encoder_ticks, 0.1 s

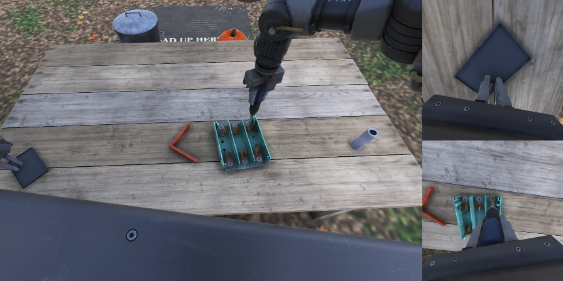R joints 98 6 -113 75 -70 14 -51, 588 -93 192, 0 0 -100, 50 -87 0, 33. L joints 31 76 -56 50 -64 6 146, 301 767 28, 0 0 -100, -100 8 0, 13. Torso joints 776. Base. Head 7 60. Camera 116 9 695, 50 6 -87, 12 -99 0
3166,2120,758,2896,1249,2206,1469,33,2399,2916,1415,2613,1319,2113,3707,13,776,0,0,2048,2128,2732

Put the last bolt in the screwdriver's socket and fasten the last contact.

3164,2118,755,2893,1248,2205,1468,0,2399,2916,1415,2614,1319,2113,3708,13,776,0,0,2048,2128,2732
